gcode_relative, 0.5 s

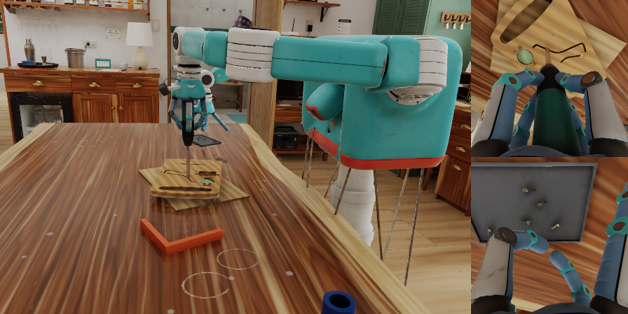R 414 -569 796, -1 -3 -100, -21 -98 3, 7, tips 0 -10 111, 93 0 111, 0 10 111, -96 0 109. L 479 -19 941, 0 -5 -100, 100 4 0, 20, tips 0 17 122, 17 0 122, 0 -16 122, -18 0 122. Base. Camera 477 953 1166, -12 -95 -30, -99 12 5

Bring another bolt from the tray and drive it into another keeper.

T2 G91 G1 X-0.4 Y-0.1 Z-1.6 A0.0 B0.0 C0.0 S5.5
T2 M100 (thumb) 0.0 0.0 -0.1
T2 M100 (index) 0.1 0.0 0.0
T2 M100 (middle) 0.0 0.0 -0.1
T2 M100 (ring) 0.0 0.0 0.9
